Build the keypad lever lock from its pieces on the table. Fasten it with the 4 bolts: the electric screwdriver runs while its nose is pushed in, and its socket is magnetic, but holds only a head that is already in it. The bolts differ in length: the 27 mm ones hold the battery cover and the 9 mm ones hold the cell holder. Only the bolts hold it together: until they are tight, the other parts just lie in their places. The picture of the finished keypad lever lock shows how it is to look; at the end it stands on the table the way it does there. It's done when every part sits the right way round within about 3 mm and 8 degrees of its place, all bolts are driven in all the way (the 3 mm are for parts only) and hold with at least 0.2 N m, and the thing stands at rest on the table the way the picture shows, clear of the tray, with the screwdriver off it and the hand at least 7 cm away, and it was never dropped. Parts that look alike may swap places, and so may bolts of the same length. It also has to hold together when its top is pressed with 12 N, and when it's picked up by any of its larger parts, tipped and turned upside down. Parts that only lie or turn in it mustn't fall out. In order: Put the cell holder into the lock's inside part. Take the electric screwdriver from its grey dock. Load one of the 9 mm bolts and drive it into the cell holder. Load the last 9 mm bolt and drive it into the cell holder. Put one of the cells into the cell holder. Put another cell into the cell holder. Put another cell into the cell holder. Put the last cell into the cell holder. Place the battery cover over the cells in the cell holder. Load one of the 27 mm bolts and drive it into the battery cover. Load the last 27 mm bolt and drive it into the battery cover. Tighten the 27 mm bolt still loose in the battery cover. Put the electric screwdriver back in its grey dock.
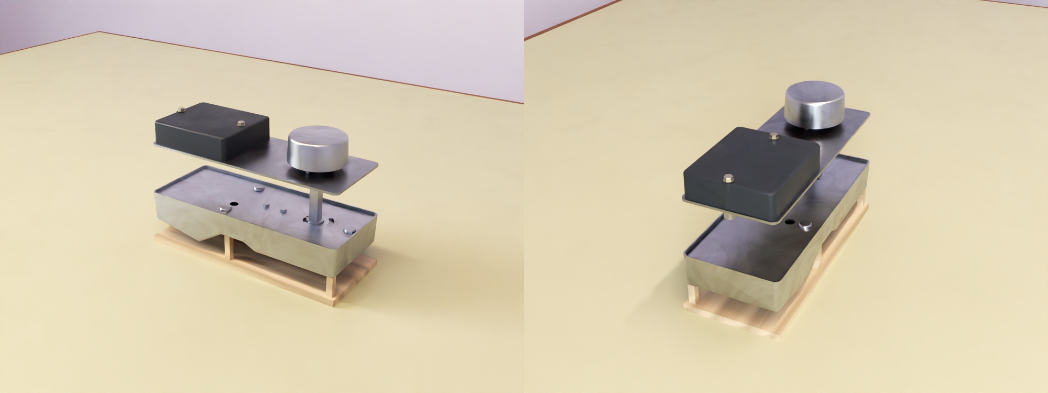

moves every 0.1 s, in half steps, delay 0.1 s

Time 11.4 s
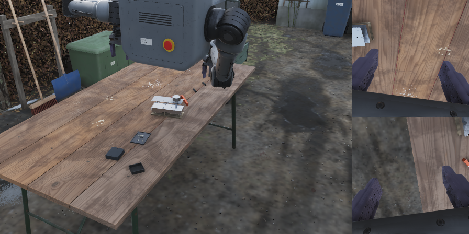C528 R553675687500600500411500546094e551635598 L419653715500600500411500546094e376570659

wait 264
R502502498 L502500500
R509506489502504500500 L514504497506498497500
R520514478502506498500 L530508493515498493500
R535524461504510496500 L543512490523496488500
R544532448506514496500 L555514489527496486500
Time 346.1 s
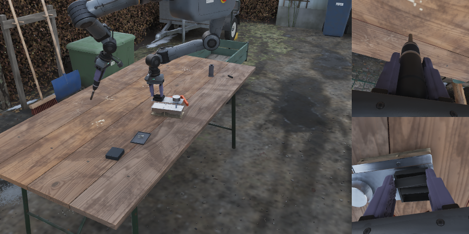C528 R472708700512599496404512525048e548626714 L392670674460591512471500404033e401568600

R500508500500500496500
R500506500
R496502500
R496502500
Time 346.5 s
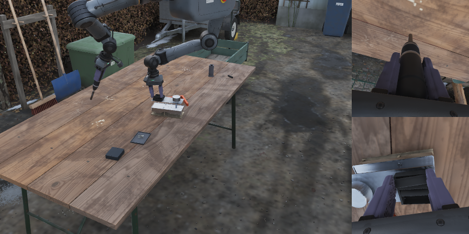C528 R472710700513599496404514525048e547626714 L392670674460591512471500404033e401568600

R496502500500500502500
R496502498500500504500
R498504498501500506500
R498506498503500508500
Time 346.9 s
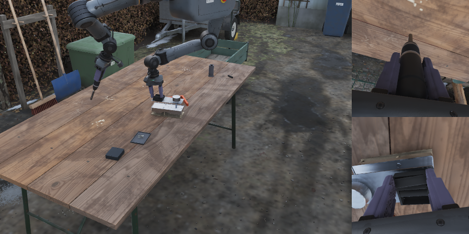C528 R472710700512599496404513525048e547626714 L392670674460591512471500404033e401568600

R498506498503500510500
R498506498501500512500e514502521
R498506498501500512500
R498506496501500510500
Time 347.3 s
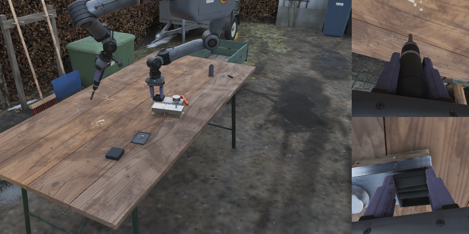C528 R472711701505600498403505525048e550627718 L392670674460591512471500404033e401568600

R498504496501500508500
R500504496
R500504496500500504500
R500502496500500502500
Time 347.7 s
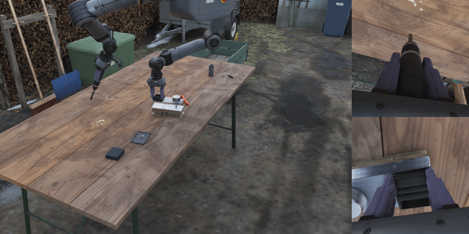C528 R472712701500600499403500525048e552627721 L392670674460591512471500404033e401568600

hold
hold
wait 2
R500502496500500500514
R500502496500500500508
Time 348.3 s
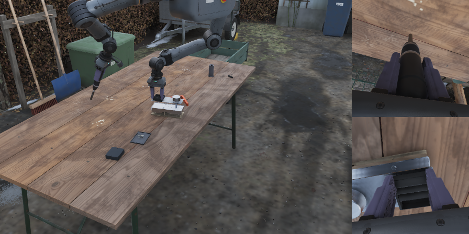C528 R472712701500600500403500525048e553627721 L392670674460591512471500404033e401568600

hold
hold
hold
hold
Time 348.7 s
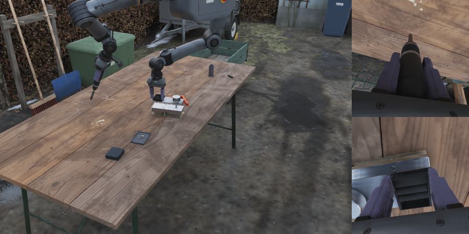C528 R472712700500600500403500525056e552627721 L392670674460591512471500404033e401568600

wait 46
R500494500 L498490500500500502500
R502478500 L492476503503500508500
R509466511500504500500 L482456506505500516500
R525464532500510500500 L472434506508500523500
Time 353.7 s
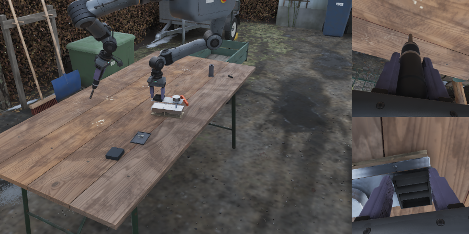C528 R472710700500600500403500525056e554627720 L391667674457590513471500404033e401567600

R543468553502516500504 L469418513508500527500
R554476566504520498500 L472408520508500527500
R558482573504522498500 L476412526508500525500
R561484577504522498500 L482422526506500522500
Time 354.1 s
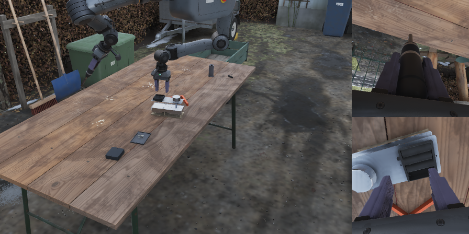C528 R481703710500600501406500535056e566628720 L385651677442579518471500404033e402563596

R565486577504524498500 L492440525503500514500e488498527
R563484575504524498500 L498460518503500508500
R562482573504524498500 L497476510503500506500
R560482571502522498500 L498490502
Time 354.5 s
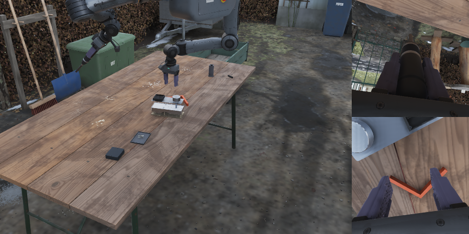C528 R496699729502600503415500553060e582627716 L383637682433571521471500404033e400562600

R560482571502524498500e528500470
R558480573502524498500
R559480575502524498504
R558482573502524498500
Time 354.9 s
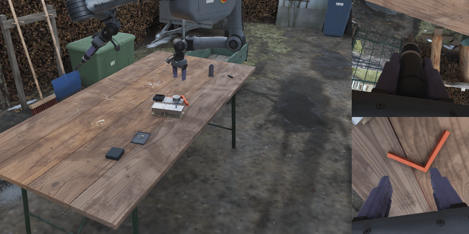C528 R508696743504600503425501566060e586627710 L383636682433571521471500404033e400563600

R559484575502524498500
R559484575502524498500
R561482575502522498500
R561482575502522498500
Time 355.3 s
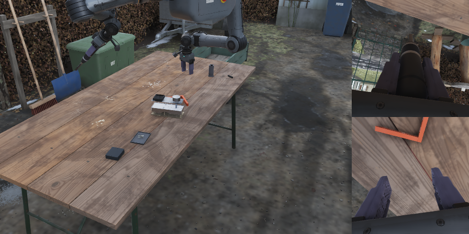C528 R521692760506600503439501579064e584627702 L383636682433571521471500404033e400563600

R561482575504524500500e466504501
R561480575504524500503
R560478573502524498500
R558480571500524498500
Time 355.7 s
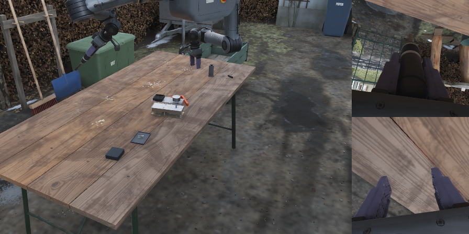C528 R537687778507600504455500589064e574628702 L383636682433571521471500404033e400563600

R556480573500524500500
R559480575502526500496
R561478575502526500497
R562478573500526500500
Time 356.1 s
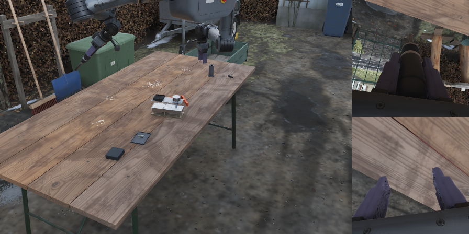C528 R548684792507600502471500596067e569629708 L383636682433571521471500404033e400563600

R562478571500526502500
R560480573502524502500
R561480575502524502500
R559478575500526502500
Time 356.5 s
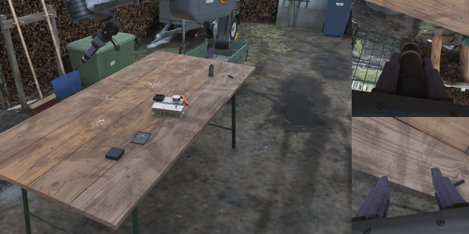C528 R562679808506600501490500600064e566628720 L383636682433571521471500404033e400563600

R559480575500526502500
R560482573500526500504
R562480571500526500500
R560480573502524502500
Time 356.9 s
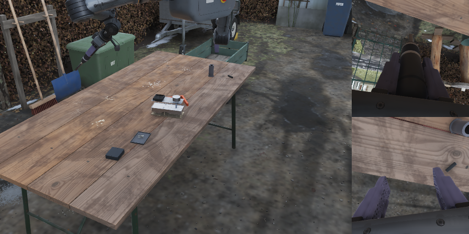C528 R575675824505600499510500600068e569625736 L383636682433571521471500404033e400562600

R561482575502524502500
R562482573502526502500
R562480573502526502500
R562478571502526502503
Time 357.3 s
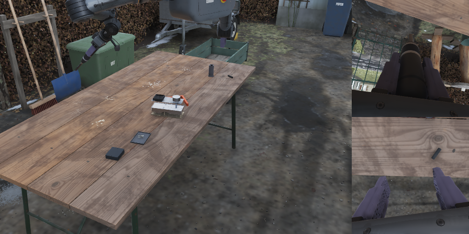C528 R589671841503600499529500596068e576618752 L383636682433571521471500404033e400562600

R556476565502524502500e540442571
R547478558502520504500
R536484545502516504500
R522492528502510502503
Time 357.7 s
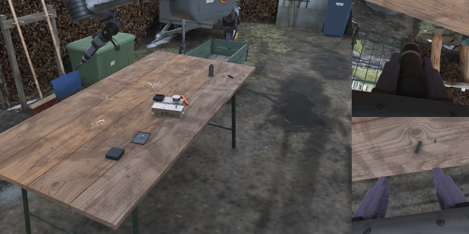C528 R603666856500600499547500588071e585603770 L383636682433571521471500404033e400562600

R511496515500506500496
hold
hold
R498502500502500500505
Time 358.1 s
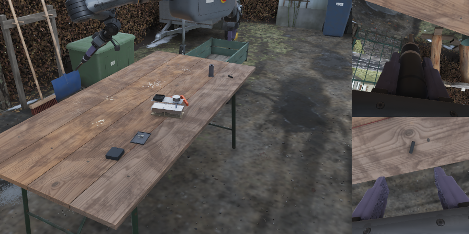C528 R605665859500600500551500586067e586601772 L383636682433571521471500404033e400562600

hold
R500500500
hold
hold
hold
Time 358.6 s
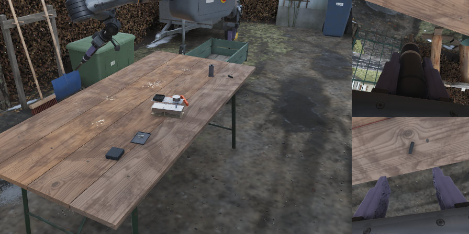C528 R605665859500600500551500586067e586601772 L383636682433571521471500404033e400562600

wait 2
R500502500 L500502500
R500512500e498512500 L500510500e498512504
R500526500e498528500 L500524500e498526504
R498538500e498540500 L500536500e498540502
R498546500e500550502 L500546498e500550502
